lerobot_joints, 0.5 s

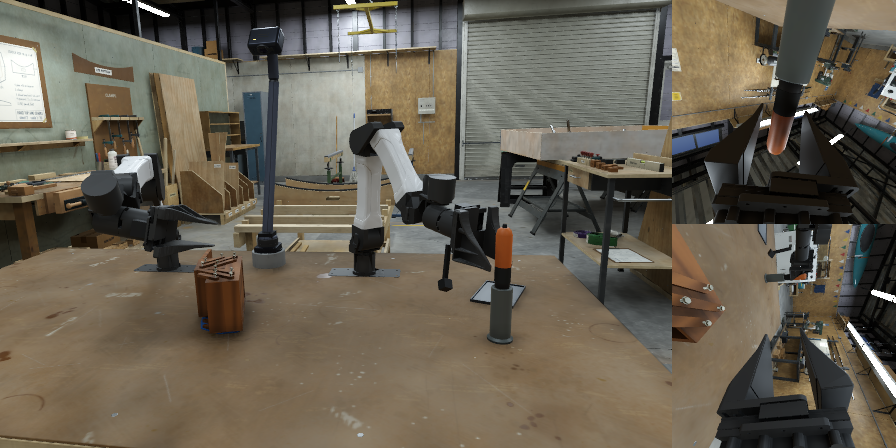R joints 21 51 47 30 19 47, 497 53 216, -10 97 -20, -15 18 97, 40. L joints -38 4 137 -46 90 0, 437 596 147, 78 62 -10, -62 78 0, 52. Camera 1331 450 419, -96 -17 -21, -17 99 -3
{"right_j1.pos": 21.1, "right_j2.pos": 50.5, "right_j3.pos": 46.9, "right_j4.pos": 30.1, "right_j5.pos": 19.1, "right_j6.pos": 46.5, "right_grip.pos": 54, "left_j1.pos": -38.0, "left_j2.pos": 4.4, "left_j3.pos": 136.8, "left_j4.pos": -45.6, "left_j5.pos": 90.3, "left_j6.pos": 0.3, "left_grip.pos": 69}

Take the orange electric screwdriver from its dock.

{"right_j1.pos": 21.1, "right_j2.pos": 50.5, "right_j3.pos": 46.9, "right_j4.pos": 30.1, "right_j5.pos": 19.1, "right_j6.pos": 46.5, "right_grip.pos": 54, "left_j1.pos": -38.2, "left_j2.pos": 7.5, "left_j3.pos": 133.4, "left_j4.pos": -45.6, "left_j5.pos": 90.1, "left_j6.pos": 0.1, "left_grip.pos": 69}
